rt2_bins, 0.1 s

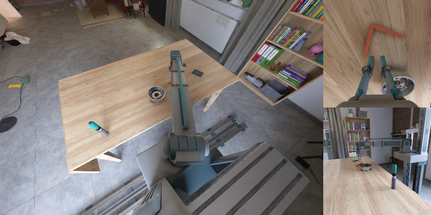R 622 -346 120, -4 -4 -100, -96 28 3, 16. Base. Camera 14 136 844, 45 -26 -85, -50 -87 0

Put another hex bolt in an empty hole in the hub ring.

0 131 110 129 129 128 142 214 128 128 128
